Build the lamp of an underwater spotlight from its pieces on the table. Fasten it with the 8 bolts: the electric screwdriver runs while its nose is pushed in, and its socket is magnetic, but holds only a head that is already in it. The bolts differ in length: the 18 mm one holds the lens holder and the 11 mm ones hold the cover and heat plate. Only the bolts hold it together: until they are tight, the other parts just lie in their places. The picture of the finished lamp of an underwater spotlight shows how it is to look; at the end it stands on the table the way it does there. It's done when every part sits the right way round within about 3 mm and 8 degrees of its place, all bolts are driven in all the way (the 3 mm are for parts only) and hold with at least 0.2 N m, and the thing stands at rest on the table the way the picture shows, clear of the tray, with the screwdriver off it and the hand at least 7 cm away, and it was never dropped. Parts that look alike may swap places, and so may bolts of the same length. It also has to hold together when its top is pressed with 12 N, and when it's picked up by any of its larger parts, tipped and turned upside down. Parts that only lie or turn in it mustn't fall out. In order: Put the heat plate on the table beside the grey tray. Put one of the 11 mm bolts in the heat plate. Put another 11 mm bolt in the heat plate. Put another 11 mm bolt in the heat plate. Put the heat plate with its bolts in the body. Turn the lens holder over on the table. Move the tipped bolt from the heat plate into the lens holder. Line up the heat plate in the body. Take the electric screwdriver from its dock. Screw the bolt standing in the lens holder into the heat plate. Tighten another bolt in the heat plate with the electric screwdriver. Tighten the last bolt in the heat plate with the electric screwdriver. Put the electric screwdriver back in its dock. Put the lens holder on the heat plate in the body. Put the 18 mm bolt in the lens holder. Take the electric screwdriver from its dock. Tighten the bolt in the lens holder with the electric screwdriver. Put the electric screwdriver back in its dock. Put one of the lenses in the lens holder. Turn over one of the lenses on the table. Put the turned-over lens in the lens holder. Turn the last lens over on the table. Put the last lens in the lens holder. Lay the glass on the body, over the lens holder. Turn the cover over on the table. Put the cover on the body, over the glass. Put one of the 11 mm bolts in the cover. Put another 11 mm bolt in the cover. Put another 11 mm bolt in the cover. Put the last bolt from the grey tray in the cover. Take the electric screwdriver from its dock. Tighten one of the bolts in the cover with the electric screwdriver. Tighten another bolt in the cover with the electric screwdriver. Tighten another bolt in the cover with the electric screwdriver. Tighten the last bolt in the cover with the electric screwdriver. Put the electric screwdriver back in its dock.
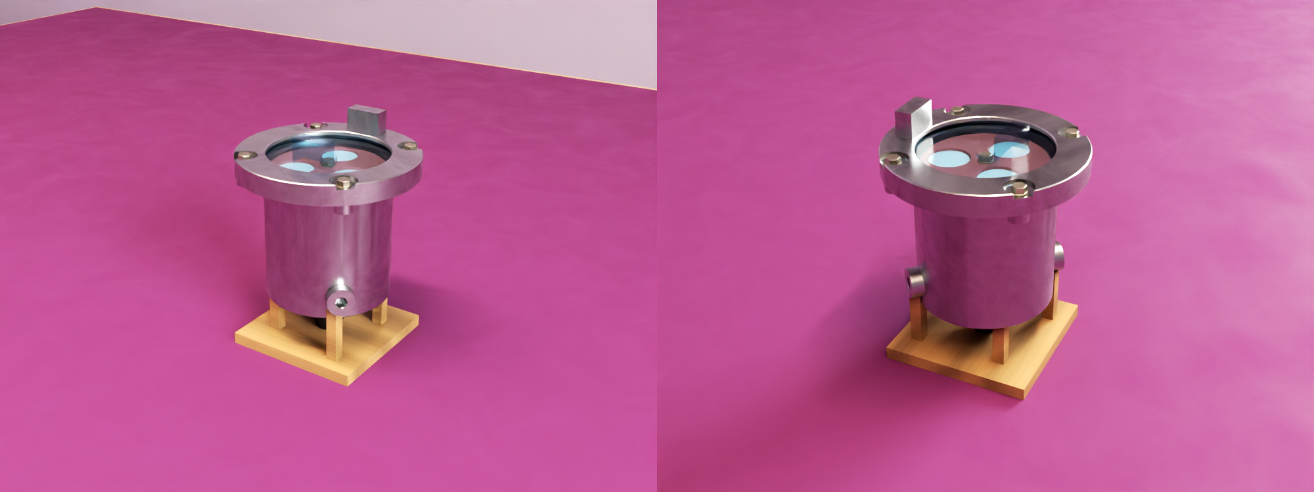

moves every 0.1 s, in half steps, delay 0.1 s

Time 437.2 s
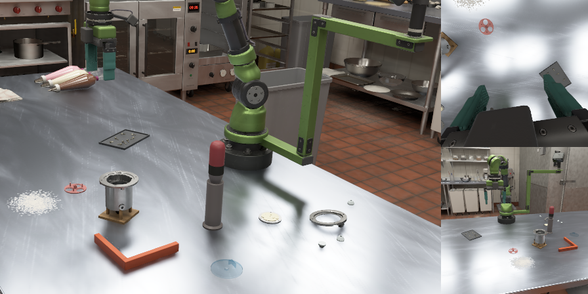C522 R424597617500600501441499581094e498539641

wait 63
R507498496500498500500
R514496489500492500500
R527492475500484500500
R544488462500474500496
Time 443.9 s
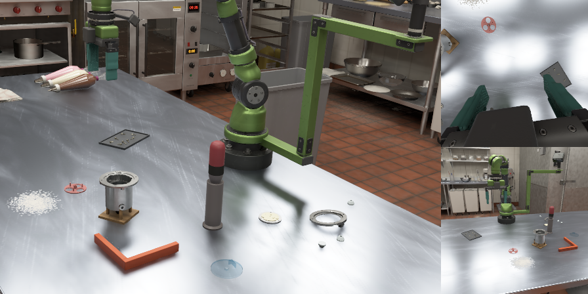C522 R426597615500600501438499578094e499539641

R562484453500466500500
R572480449500462500500
R577480446500458500500
R582484447500454500496
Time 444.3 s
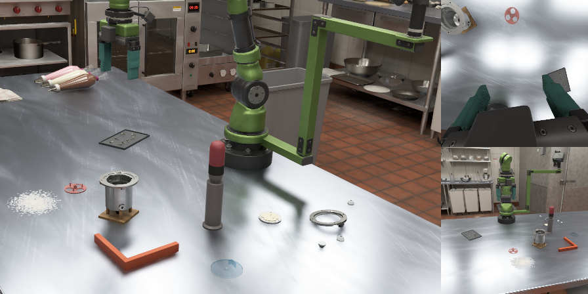C522 R442593603499600501417499555090e510535642

R584492449499454498500
R582500450501452497500
R579510449502450499500
R576520449500448500496
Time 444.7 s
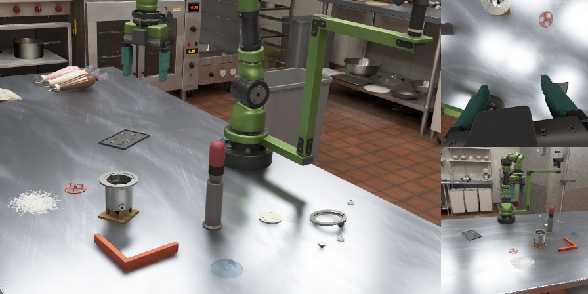C522 R458592594499600501403499526086e517534644

R576528449499448498500
R575534450499448498500
R574538452500448500500
R577538457500448500494
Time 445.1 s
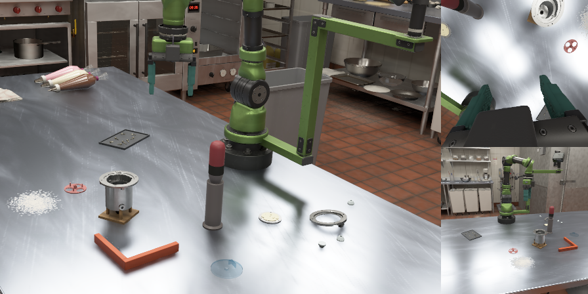C522 R475599582499600500401499486082e521534644

R582538461500448500500
R584540465500448500500
R582542469499450498500
R579542471499450498500
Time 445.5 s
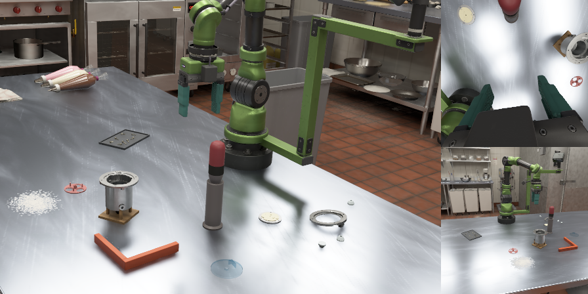C522 R493608574499600500415499448076e523534644

R578548469499450498500
R572554468500454500500
R569560467500456500500
R568564468499458498500
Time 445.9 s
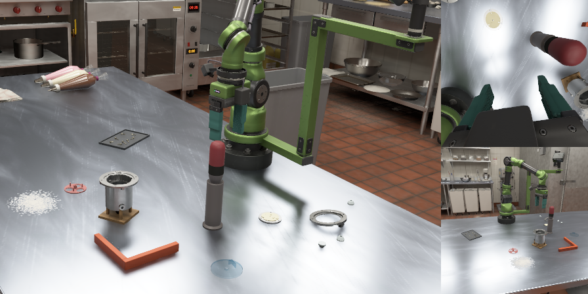C522 R510619567499600500439499421076e521534640

R566566469499460498500
R564570471500462500500
R565572472500462500500
R566572474497464499500
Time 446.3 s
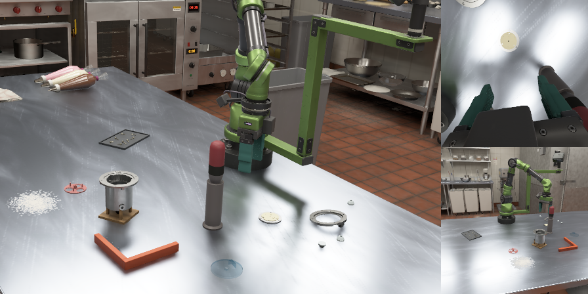C522 R525634560499600500467500406076e516537628

R563566476497466499500
R556556480500470500500
R544542484500478500500
R528530489499486498500
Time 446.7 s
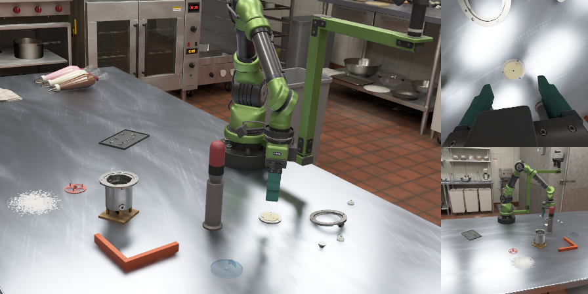C522 R538648555499600500491500400076e514543614

R516518495499492498500
hold
hold
hold
hold
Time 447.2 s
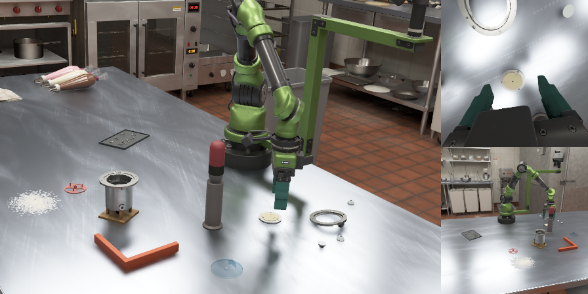C522 R541651554500600500496500400076e515545609

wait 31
R497508502
R493518504500500500494
R487532506
R483542506
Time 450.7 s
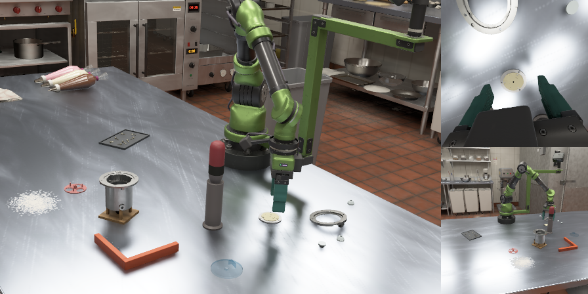C522 R540654555500600500496500400076e514546609

R485542507500500500504
R491536504
R495528503
R499520503
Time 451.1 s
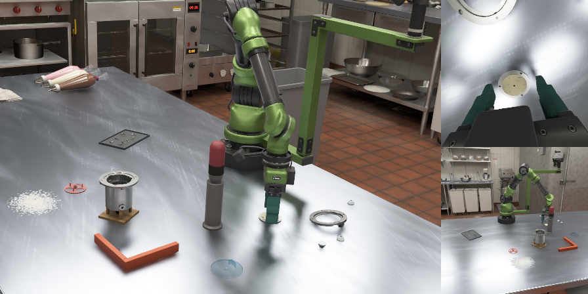C522 R537663556500600500496500400070e513549605

R500512500
R500506500
hold
hold
hold
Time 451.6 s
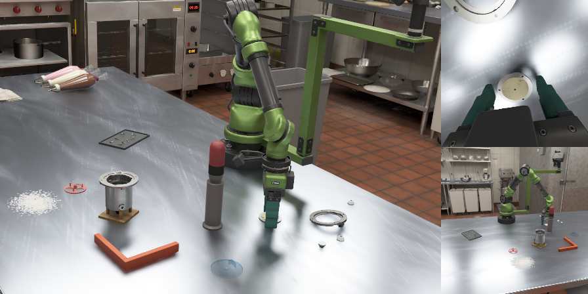C522 R537665556500600500496500400070e513550603

hold
hold
R500500500500500500495
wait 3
R500502500500500500495
R500500500
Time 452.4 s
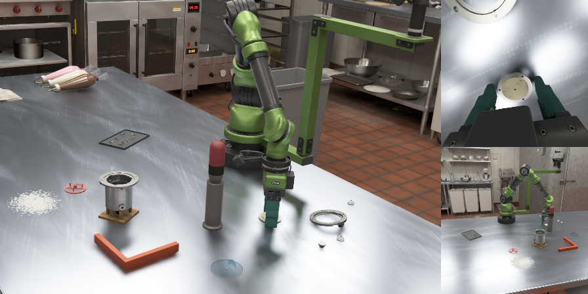C522 R537665556500600500496500400060e513550603

R500500500500500500495
hold
R500500500500500500495
hold
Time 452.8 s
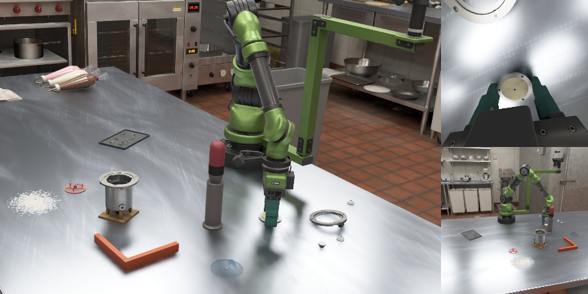C522 R537665556500600500496500400056e513550603

R500500500500500500495
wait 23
R500498500
R500492500
R497476499500502500500
R492460503500504500500
R479444504500510500500
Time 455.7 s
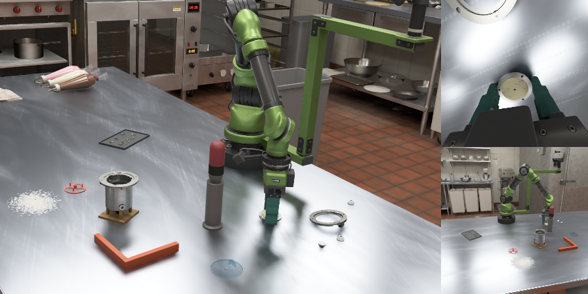C522 R537663556500600500495500400055e513549605

R463432505500516500500
R448424507500520500500
R440422510500524500500
R435422513501526502500
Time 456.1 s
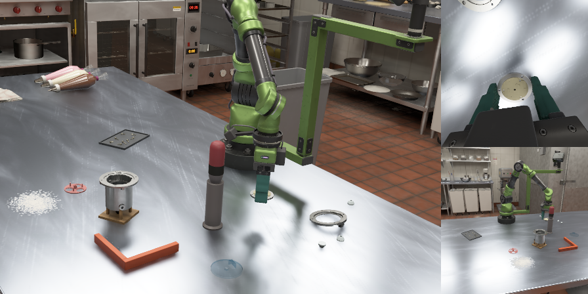C522 R529648557500600499484499401055e512542616

R436420515501526502500
R438420518502526499500
R439422520502528499500
R439424520501528502500
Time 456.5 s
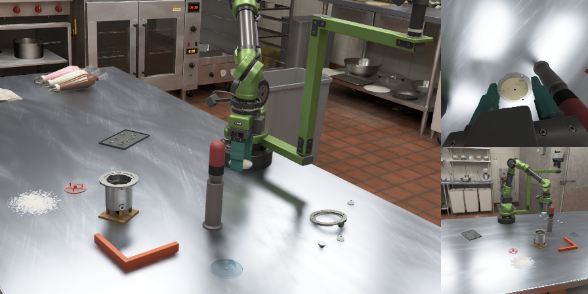C522 R513628562500600499462499407055e516536633

R439426520501528502500
R437428524500530500500
R436428529500530500500
R432432532500532500500
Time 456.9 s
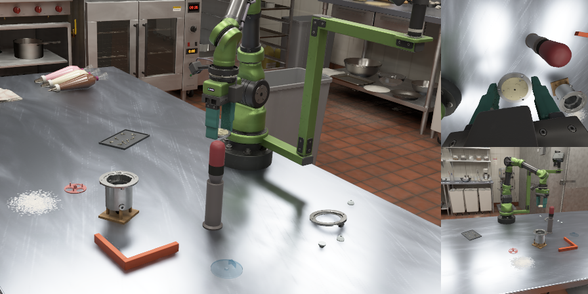C522 R501613566499600499445499417055e519534639

R431440533503534501500
R426452533503538501500
R421466536500540500500
R416480540500540500500
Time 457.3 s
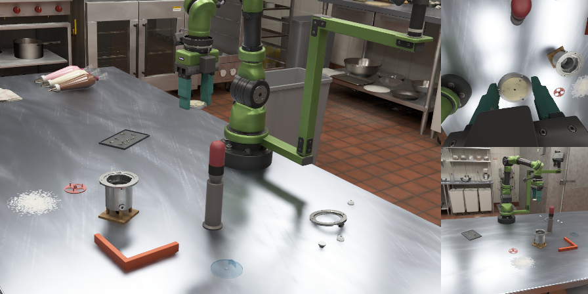C522 R486600573499600500425499434055e520534642

R414492543500542500500
R414498548501542502500
R418500553501542502500
R422500557500542500500
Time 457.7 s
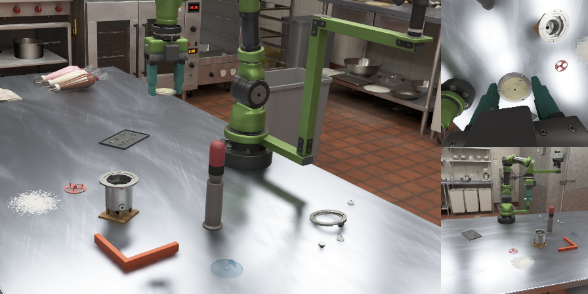C522 R467597583499600500408499461055e517534642

R426500562500542500500
R429500567501542502500
R431500570501542502500
R435500573500540500500
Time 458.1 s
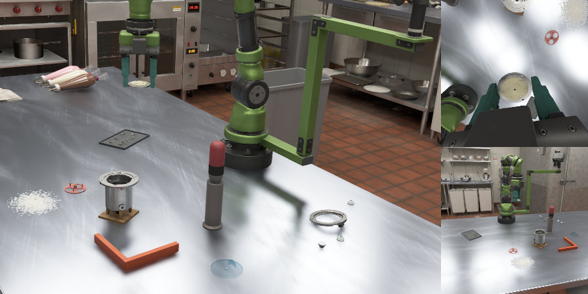C522 R450597597499600500400499493055e513535642

R442502576500538500500
R447510577500538500500
R452516576501538502500
R453528575501536502500
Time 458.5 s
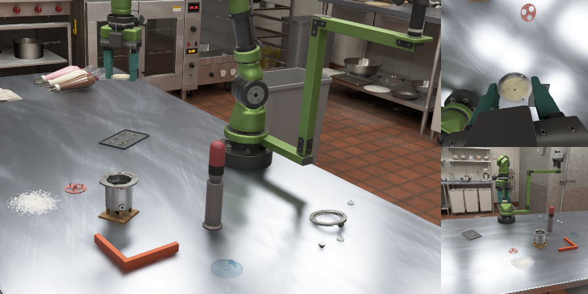C522 R437598613500600500403500523055e508535643

R455538574500532500500
R458548572500530500500
R460554571501530502500
R462558567500528500500
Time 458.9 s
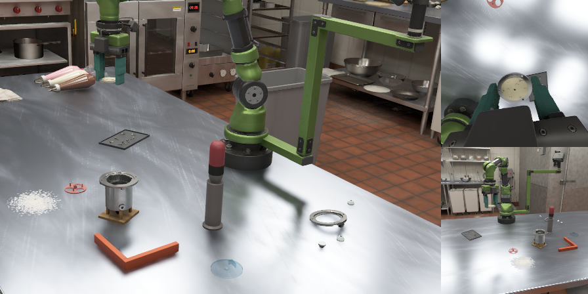C522 R427606630500600500412499547055e502537645

R464562566500526500500
R465566568501526502500
R469566570501526502500
R473566572500524500500
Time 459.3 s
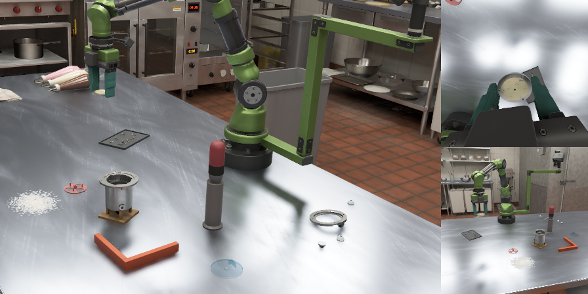C522 R419620645500600501424499565055e493540646

R474566574500524500500
R474566574501524502500
R477568572501524502500
R480570572500522500500
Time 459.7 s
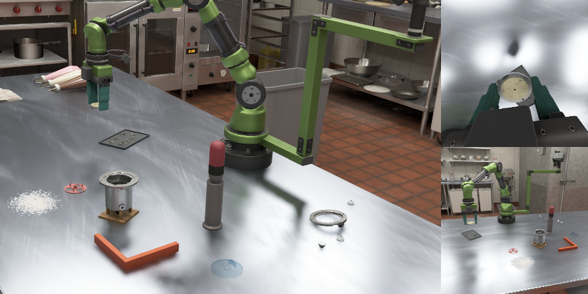C522 R413635661500600501438499578055e483546650

R482570571500522500500
R484568567501522502500
R488568562501520502500
R492562550500516500500
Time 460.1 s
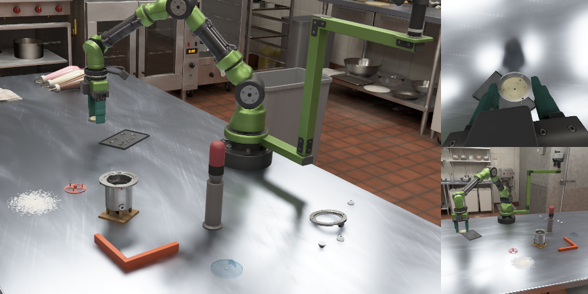C522 R409653678500600501454499589055e470557657

R496554534500510500500
R497542518
R500528507501502502500
R500516500
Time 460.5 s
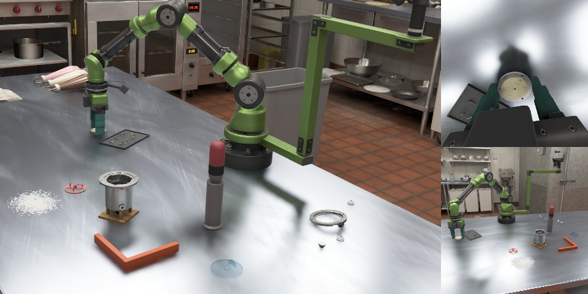C522 R408663685500600501459499591055e466561660

R500508500
R499506498
hold
hold
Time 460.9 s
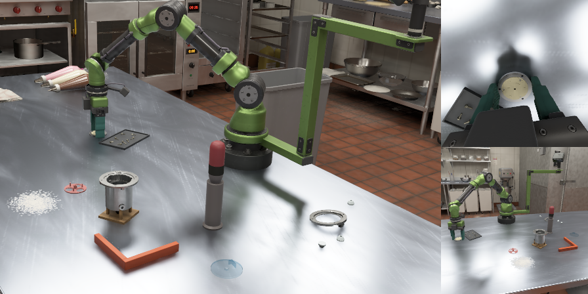C522 R408665685500600501460499592055e466562660

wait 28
R499506498500500500515
hold
hold
hold
hold
